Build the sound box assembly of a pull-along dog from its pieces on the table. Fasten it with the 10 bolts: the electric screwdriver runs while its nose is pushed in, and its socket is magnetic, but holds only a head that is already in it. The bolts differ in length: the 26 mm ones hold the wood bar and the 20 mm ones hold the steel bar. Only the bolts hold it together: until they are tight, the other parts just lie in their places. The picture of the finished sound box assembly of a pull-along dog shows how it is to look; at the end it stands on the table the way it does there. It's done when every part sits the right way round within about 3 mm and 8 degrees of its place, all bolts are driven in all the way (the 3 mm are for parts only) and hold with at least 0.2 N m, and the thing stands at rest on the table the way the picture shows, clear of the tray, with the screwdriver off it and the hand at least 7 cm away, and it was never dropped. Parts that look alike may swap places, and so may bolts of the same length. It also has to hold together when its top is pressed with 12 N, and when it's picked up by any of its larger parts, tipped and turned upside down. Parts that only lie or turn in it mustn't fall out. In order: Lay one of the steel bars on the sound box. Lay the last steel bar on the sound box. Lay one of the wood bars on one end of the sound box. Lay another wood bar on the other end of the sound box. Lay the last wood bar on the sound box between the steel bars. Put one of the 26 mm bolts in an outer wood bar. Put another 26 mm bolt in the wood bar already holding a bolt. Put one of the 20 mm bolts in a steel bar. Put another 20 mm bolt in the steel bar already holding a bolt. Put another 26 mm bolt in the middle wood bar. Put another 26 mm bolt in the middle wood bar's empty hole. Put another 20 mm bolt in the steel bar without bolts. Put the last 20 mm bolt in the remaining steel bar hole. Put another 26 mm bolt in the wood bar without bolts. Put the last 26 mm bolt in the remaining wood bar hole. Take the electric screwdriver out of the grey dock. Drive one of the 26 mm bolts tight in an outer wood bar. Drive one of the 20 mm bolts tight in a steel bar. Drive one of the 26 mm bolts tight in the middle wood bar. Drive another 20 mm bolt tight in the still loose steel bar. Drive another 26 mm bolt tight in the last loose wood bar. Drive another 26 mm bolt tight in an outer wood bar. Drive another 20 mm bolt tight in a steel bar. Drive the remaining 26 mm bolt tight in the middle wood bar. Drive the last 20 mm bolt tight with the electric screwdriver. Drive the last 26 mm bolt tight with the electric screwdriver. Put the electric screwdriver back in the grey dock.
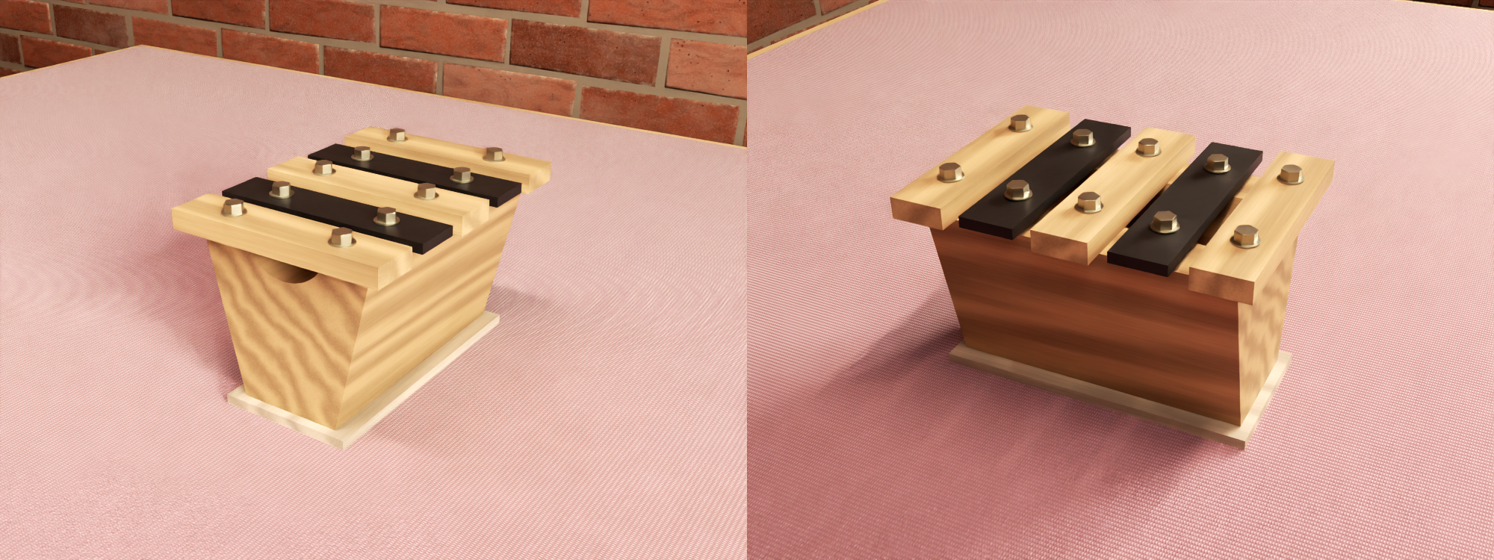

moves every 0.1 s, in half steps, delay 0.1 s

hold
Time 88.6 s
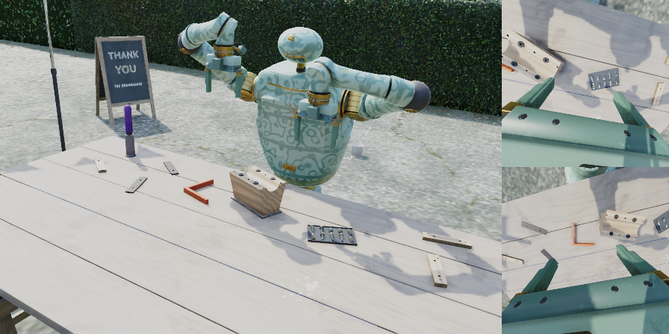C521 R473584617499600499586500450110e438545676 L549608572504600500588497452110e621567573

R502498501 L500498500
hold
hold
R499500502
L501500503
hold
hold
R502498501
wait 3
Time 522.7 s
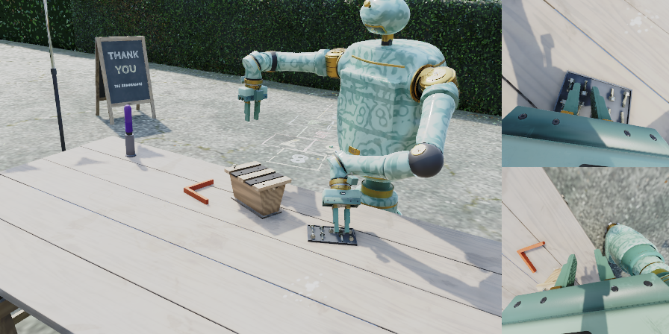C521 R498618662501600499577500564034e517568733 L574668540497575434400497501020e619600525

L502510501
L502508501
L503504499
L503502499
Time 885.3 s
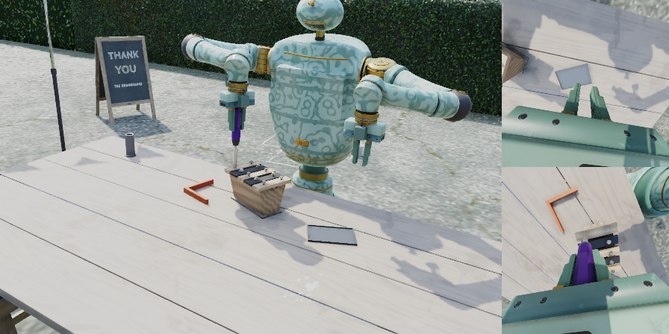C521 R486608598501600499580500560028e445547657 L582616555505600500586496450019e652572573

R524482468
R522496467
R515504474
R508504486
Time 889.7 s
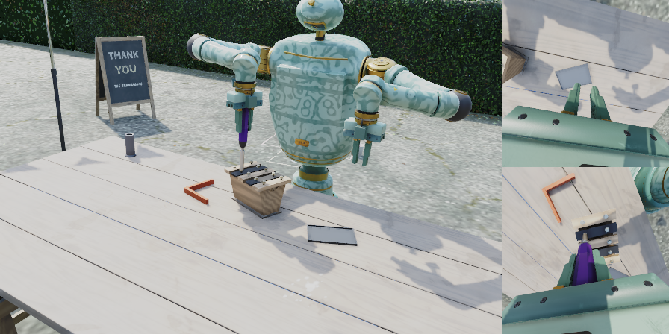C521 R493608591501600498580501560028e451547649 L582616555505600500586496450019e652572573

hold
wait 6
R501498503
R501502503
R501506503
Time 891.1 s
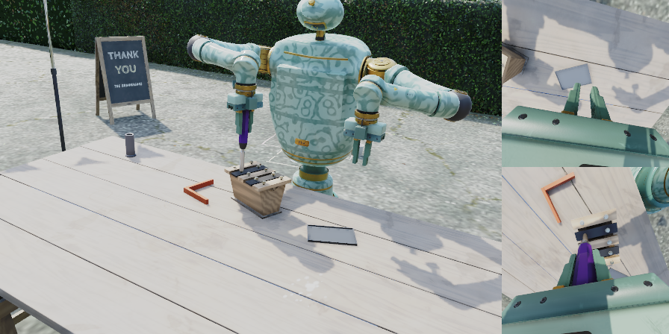C521 R493609591500600498580501561028e450548649 L582616555505600500586496450019e652572573

hold
hold
R501508503
hold
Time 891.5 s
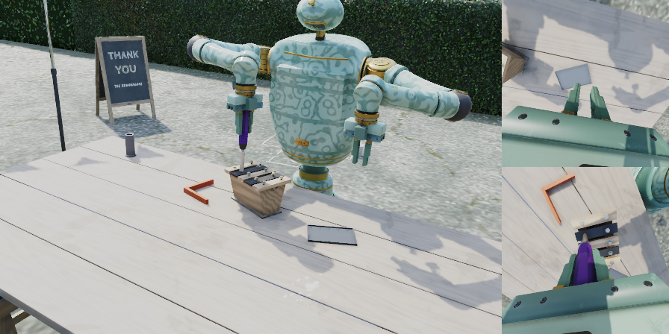C521 R493610591500600498580501561028e450548649 L582616555505600500586496450019e652572573

R500508500
hold
hold
R502508501
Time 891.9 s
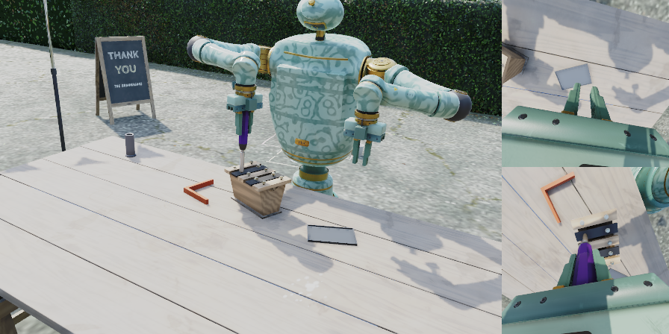C521 R493610591500600498580501561028e450548649 L582616555505600500586496450019e652572573

hold
hold
R500508500501500498500
hold
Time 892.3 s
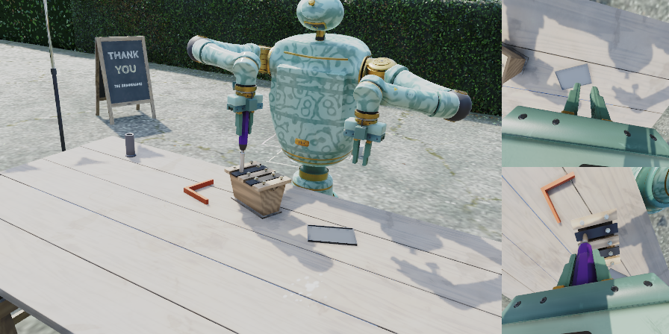C521 R493610591500600498580501561028e450548649 L582616555505600500586496450019e652572573

hold
hold
R501508503
hold
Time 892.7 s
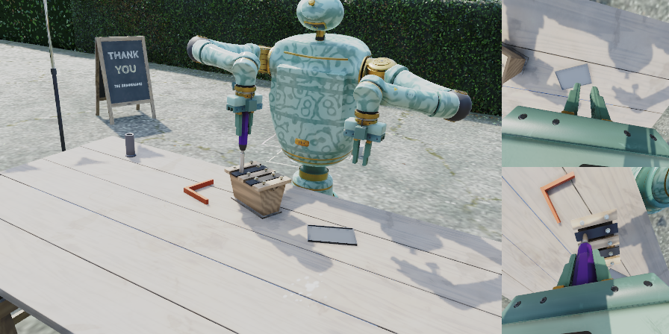C521 R493611591501600498579500561028e450549649 L582616555505600500586496450019e652572573

hold
R502508501
hold
hold
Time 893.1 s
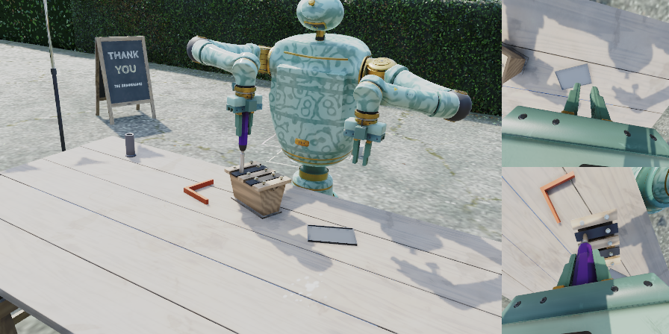C521 R493611591500600498579501561028e450549649 L582616555505600500586496450019e652572573

hold
R502508501
hold
R502508501
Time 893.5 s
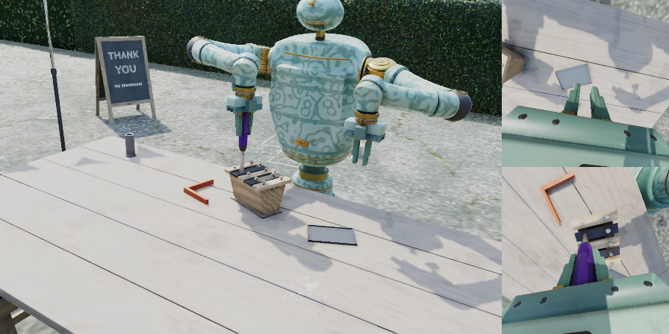C521 R493611591500600498579501561028e450549649 L582616555505600500586496450019e652572573

hold
hold
R502510501
hold
R502508501
hold
hold
hold
hold
hold
hold
R502510501
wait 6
Re504486500
hold
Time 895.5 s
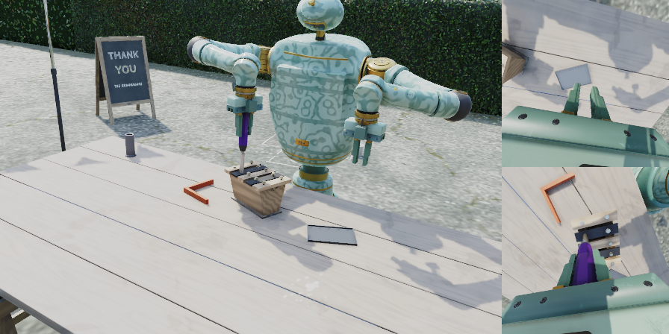C521 R493611591500600498579501561028e451548649 L582616555505600500586496450019e652572573

R502508501
hold
hold
hold
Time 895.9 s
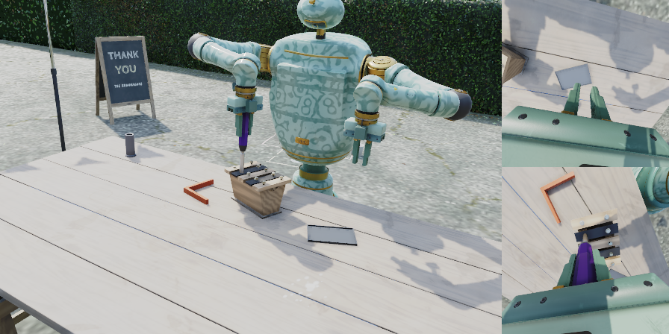C521 R493611591500600499580501561028e451546649 L582616555505600500586496450019e652571573

R501508503
hold
hold
hold
hold
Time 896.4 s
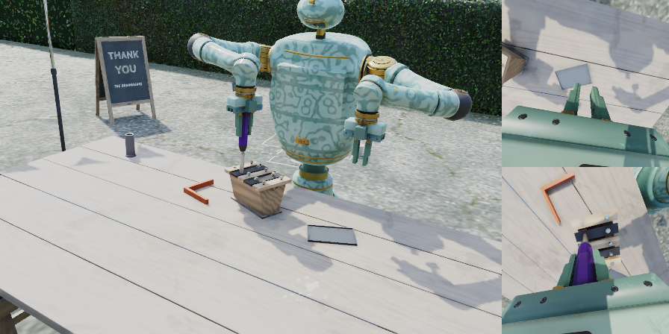C521 R493611591500600498580501561028e451546649 L582616555505600500586496450019e652571573

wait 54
R502506501
R502502501
R502494501
R500484500
R504476498
R509466493
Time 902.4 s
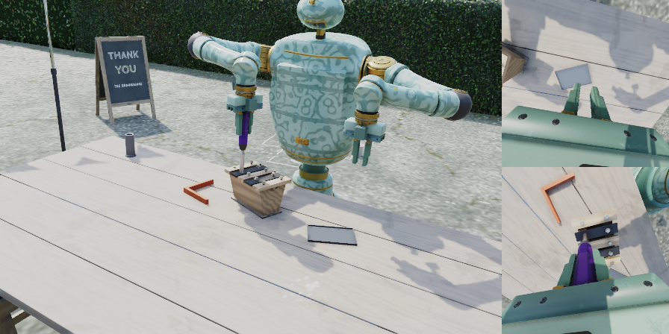C521 R493609591501600499580500561028e451545649 L582616555505600500586496450019e652571573

R516470484
R520478474
R521488473
R521498475
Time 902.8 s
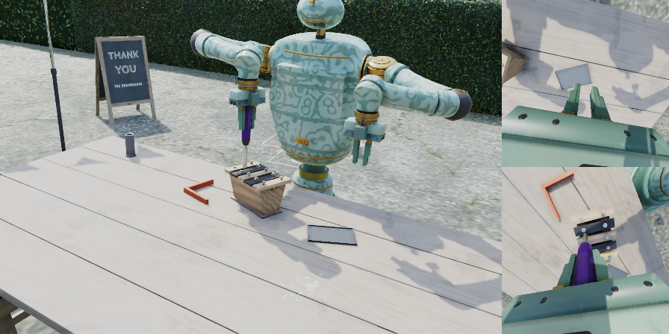C521 R496604586501600499580500561028e456542646 L582616555505600500586496450019e652571573

R517504482
R511506490
R505504496
hold
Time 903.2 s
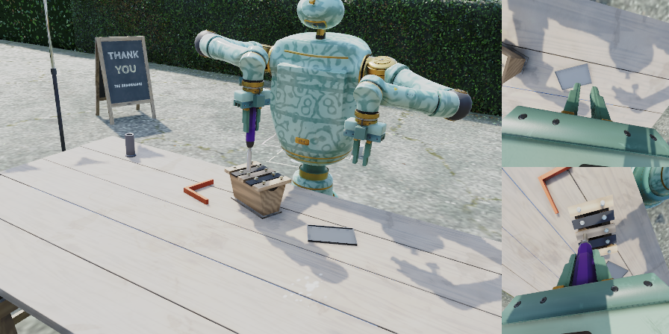C521 R499605583501600499580500561028e459543643 L582616555505600500586496450019e652571573

hold
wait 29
R500498500
R501500498
R499504497
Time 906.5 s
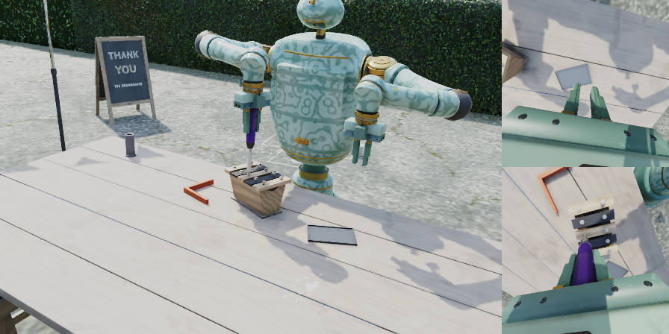C521 R499606583501600499580500561028e459544643 L582616555505600500586496450019e652571573

R499504497
R500502500
R502500501
hold
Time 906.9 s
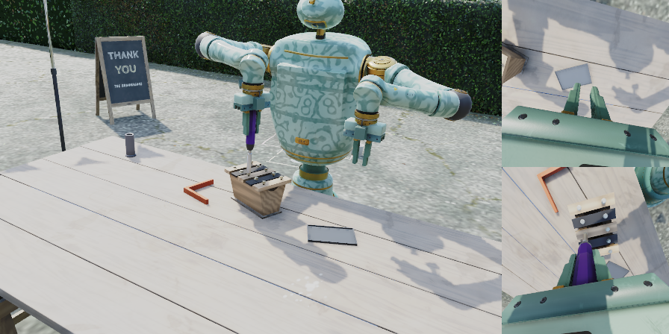C521 R499607582501600499580500561028e459544642 L582616555505600500586496450019e652571573

hold
hold
hold
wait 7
R501502503
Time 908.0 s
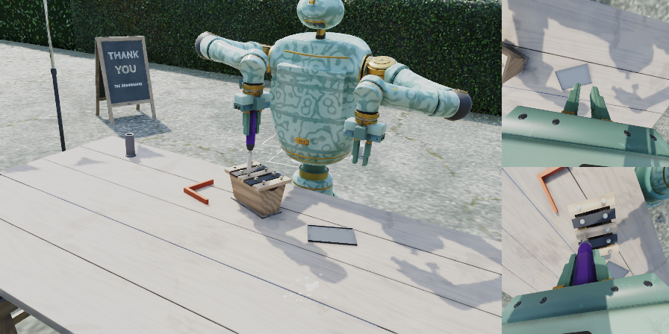C521 R499607582501600499580500561028e459544642 L582616555505600500586496450019e652571573

R501506503
hold
R499506502
R499508502
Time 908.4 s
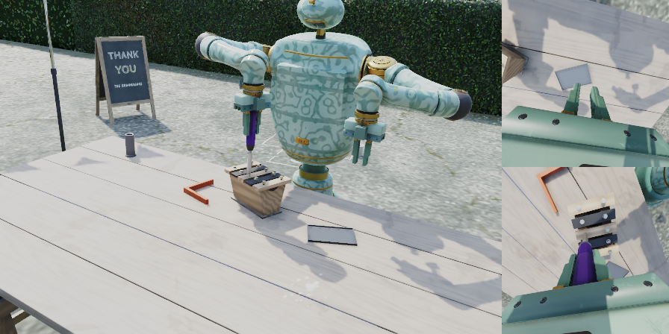C521 R499607582501600499580500561028e459545642 L582616555505600500586496450019e652571573

hold
hold
R500506500
R500508500
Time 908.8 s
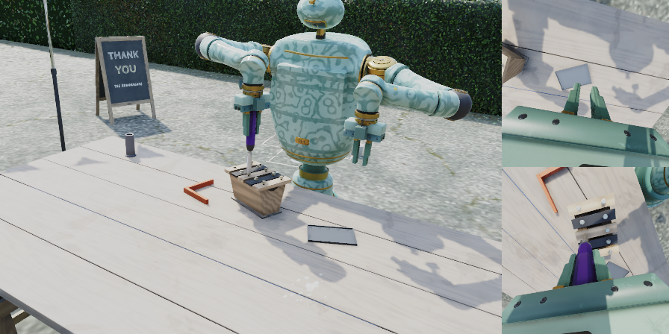C521 R499608582501600499580500561028e459545642 L582616555505600500586496450019e652571573

hold
R499504502
hold
R500506500
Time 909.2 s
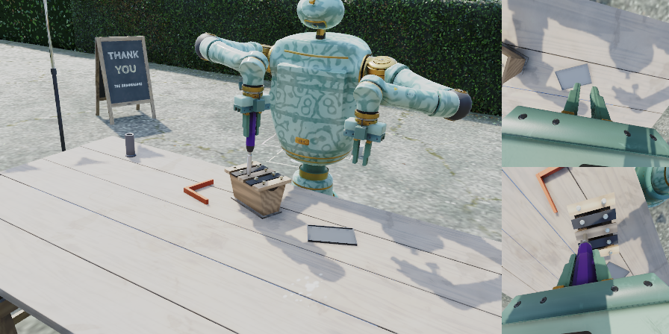C521 R499608583501600499580500561028e458545642 L582616555505600500586496450019e652571573

R500508500
hold
hold
R500506500
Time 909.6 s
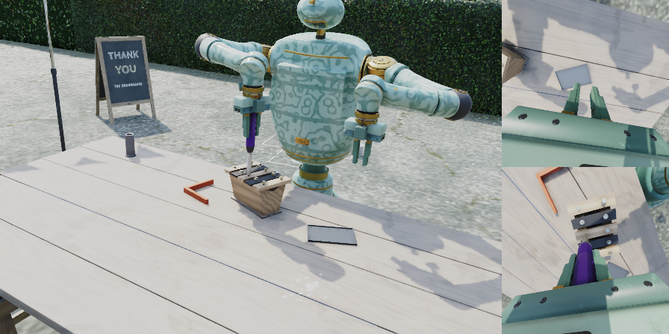C521 R499609582501600499580500561028e458546642 L582616555505600500586496450019e652571573

R500508500
hold
R500508500
hold
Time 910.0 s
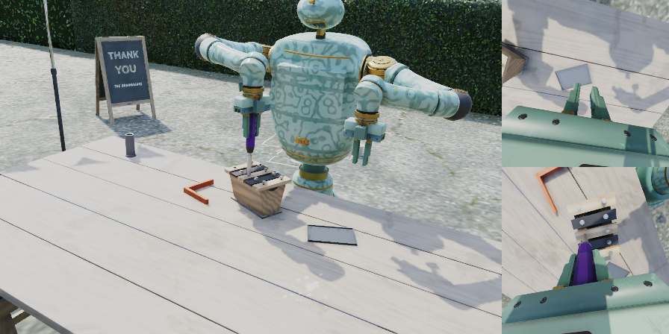C521 R499609582501600499579500561028e459546642 L582616555505600500586496450019e652571573

R500508500
hold
hold
R500508500
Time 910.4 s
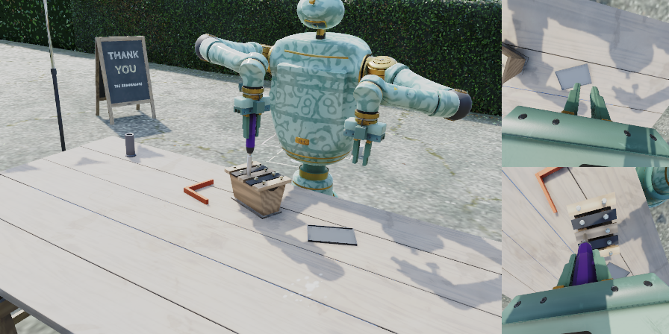C521 R499610582501600499579500561028e459546642 L582616555505600500586496450019e652571573

hold
hold
hold
R500508500
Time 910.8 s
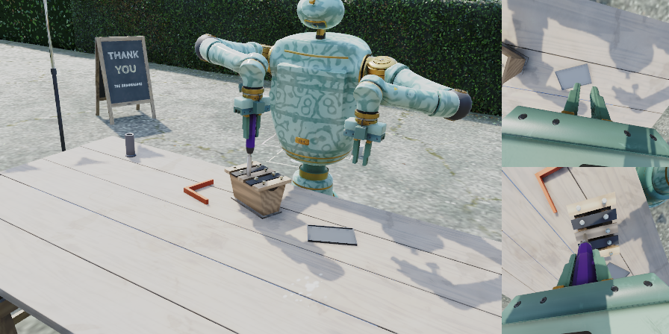C521 R499610582501600499580500561028e459546642 L582616555505600500586496450019e652571573

hold
hold
R500508500
hold
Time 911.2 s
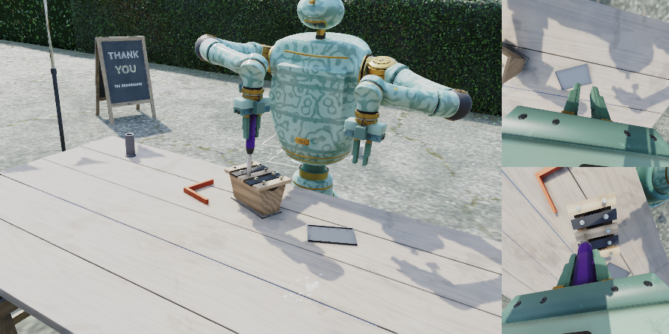C521 R499610582501600499580500561028e459547642 L582616555505600500586496450019e652571573

hold
hold
R500508500
R500510500500500500500
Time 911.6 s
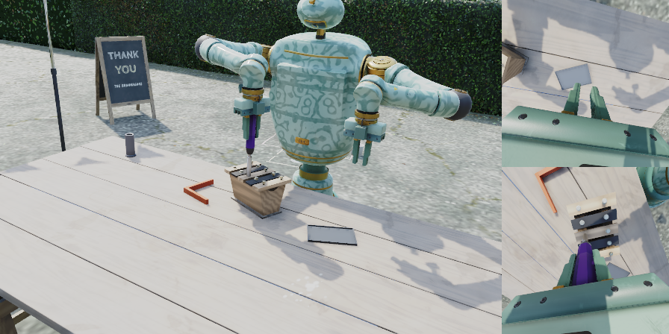C521 R499611582501600499579500562028e458547642 L582616555505600500586496450019e652571573

R500506500
R500506500
R499508502
hold
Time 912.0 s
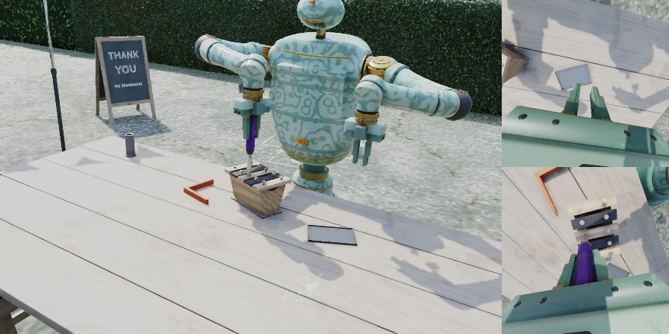C521 R499611582501600499579500561028e458547642 L582616555505600500586496450019e652571573

hold
R500508500
hold
hold
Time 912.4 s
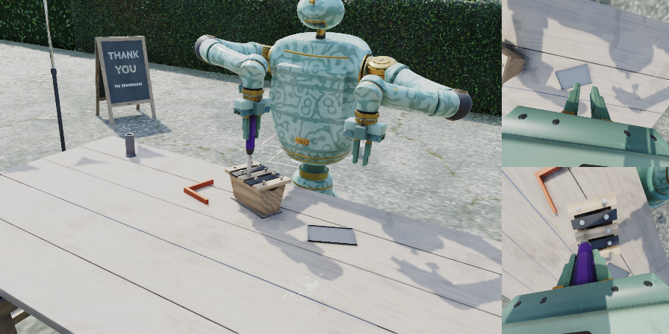C521 R499611582501600499579500561028e458547642 L582616555505600500586496450019e652571573

hold
hold
hold
Re497514498
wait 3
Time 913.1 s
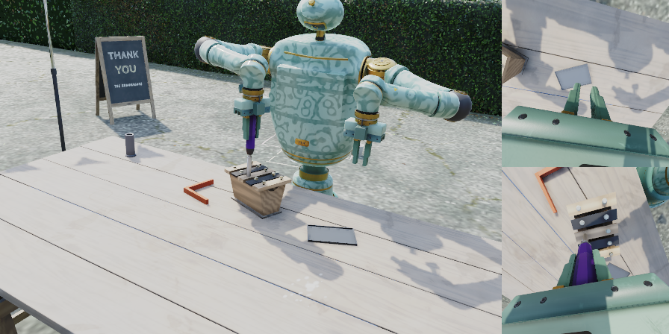C521 R499611582501600499579500561028e458548642 L582616555505600500586496450019e652572573

hold
hold
hold
hold
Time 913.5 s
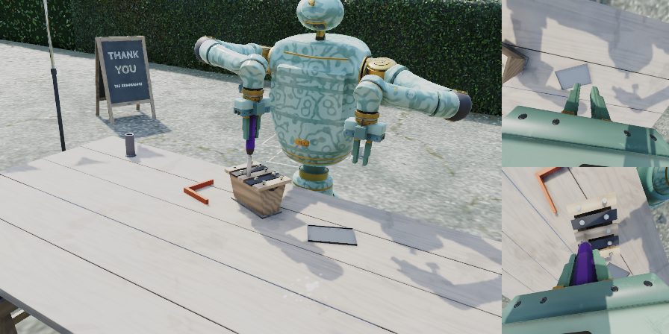C521 R499611582501600499579500561028e458548642 L582616555505600500586496450019e652572573

hold
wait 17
R499504502
R500496500
R502488501
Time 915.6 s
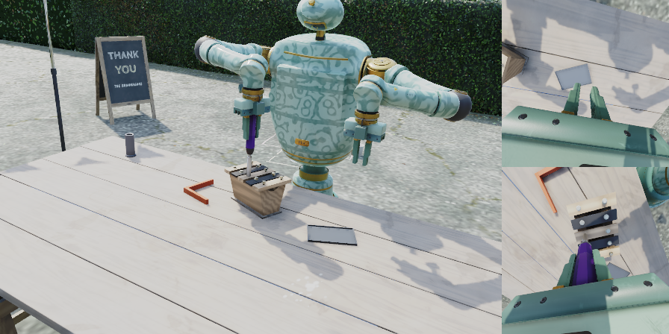C521 R499610582501600499579500561028e458548642 L582616555505600500586496450019e652572573

R505480499
R510472494
R518470485
R521480475
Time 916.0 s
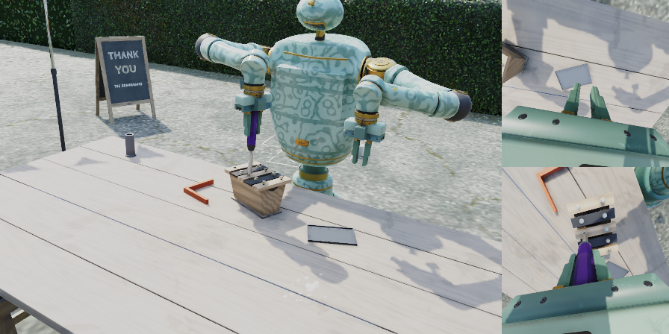C521 R501606581501600499579500561028e460545641 L582616555505600500586496450019e652572573

R524492470
R523500472
R519504476
R511502485
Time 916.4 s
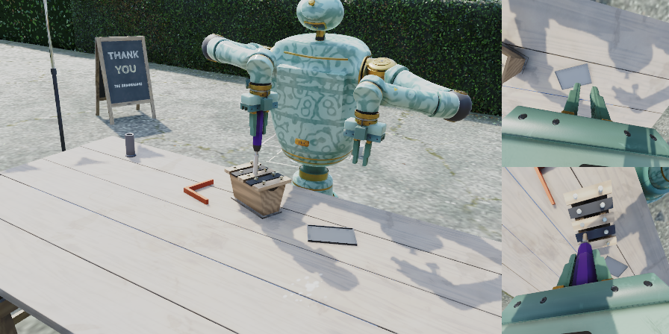C521 R505606575501600500579500561028e467546636 L582616555505600500586496450019e652572573

R505500496
R502500501
hold
hold
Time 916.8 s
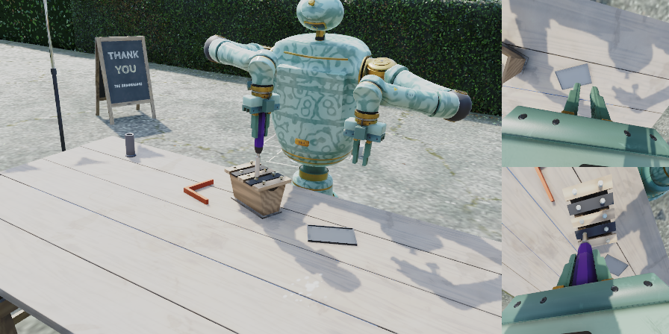C521 R506606574501600499579500561028e468546635 L582616555505600500586496450019e652572573

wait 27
R499500502
R499502502
R499504502
R499504502
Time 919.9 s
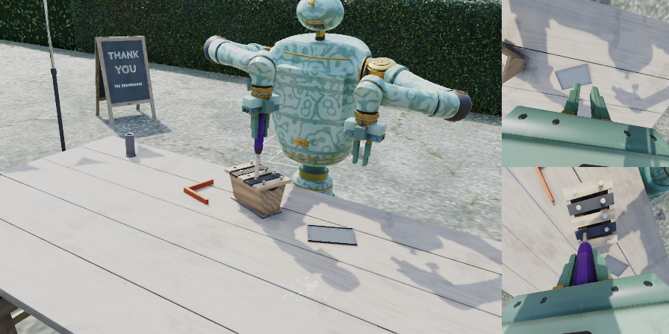C521 R506607574501600499579500561028e467547635 L582616555505600500586496450019e652572573

R498502503
R498502503
hold
R497502501
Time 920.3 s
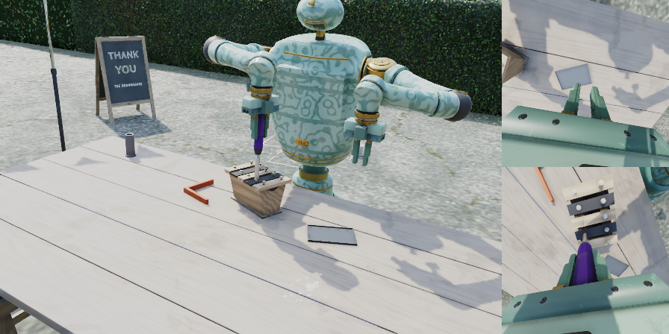C521 R505607574501600499579500561028e467547636 L582616555505600500586496450019e652572573

hold
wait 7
R499504502
R499506502
R499508502
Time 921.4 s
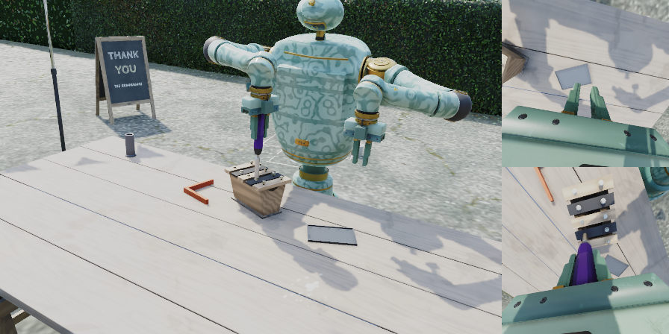C521 R505608574501600499579500561028e467547636 L582616555505600500586496450019e652572573

hold
hold
R499506502
R499504502
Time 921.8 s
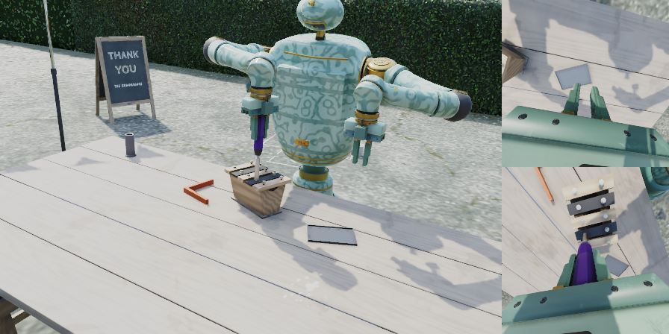C521 R505608574501600499579500561028e467548636 L582616555505600500586496450019e652572573

R499504502
R499506502
hold
R500506500
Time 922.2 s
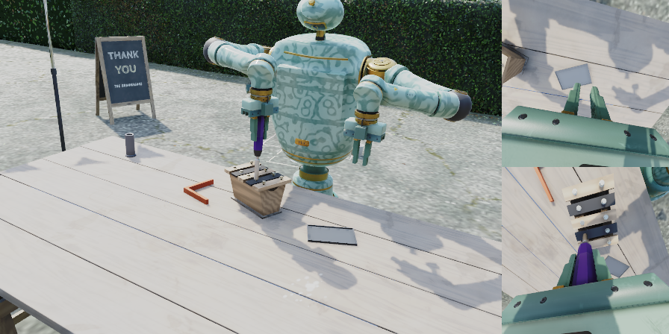C521 R505609574501600499579500561028e467548636 L582616555505600500586496450019e652572573

R500506500
R499506502
R499508502
hold
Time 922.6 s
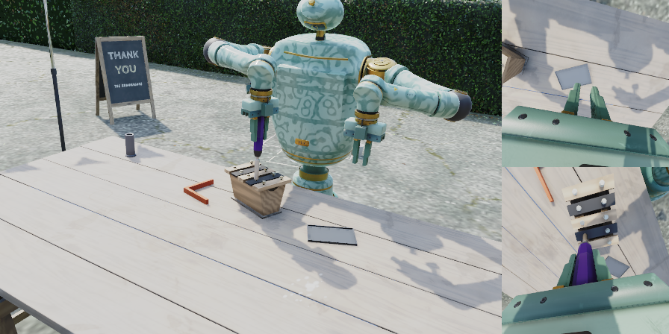C521 R505609574501600499579500561028e467548635 L582616555505600500586496450019e652572573

hold
R500506500
R500508500
hold
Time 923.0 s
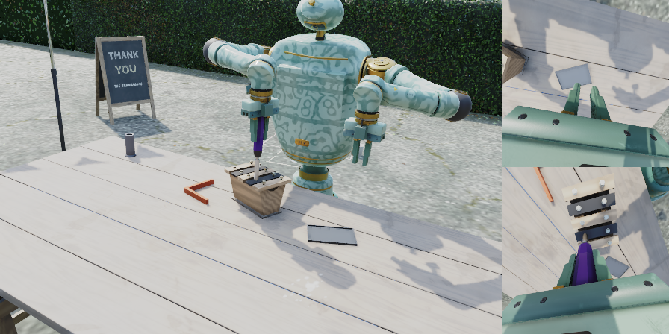C521 R505610574501600499579500561028e467548635 L582616555505600500586496450019e652572573

hold
hold
R499508502
hold
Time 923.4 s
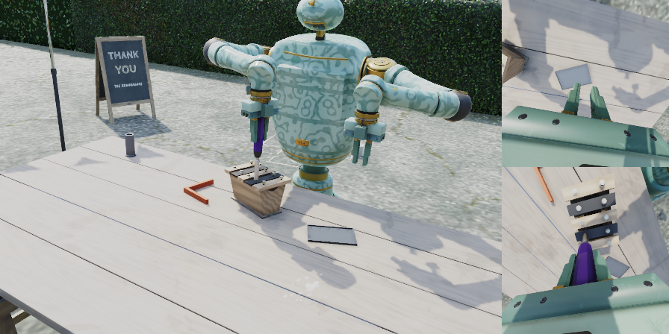C521 R505610574501600499579500561028e467549635 L582616555505600500586496450019e652572573

hold
R500508500
hold
hold
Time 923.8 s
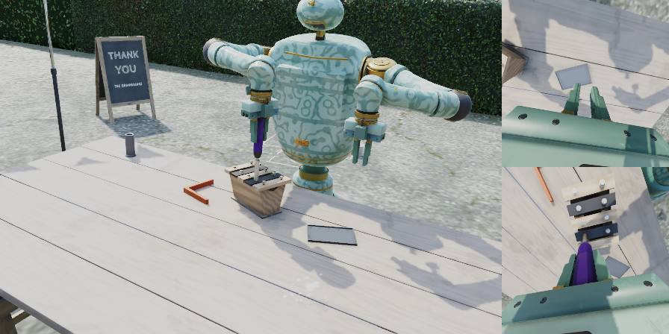C521 R505610574501600499579500561028e466549635 L582616555505600500586496450019e652572573

hold
R500508500
hold
hold
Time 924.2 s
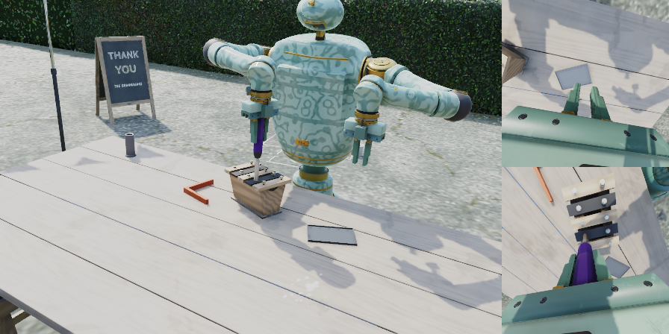C521 R505611574501600499579500561028e467549635 L582616555505600500586496450019e652572573

R499508502
hold
R500508500
hold
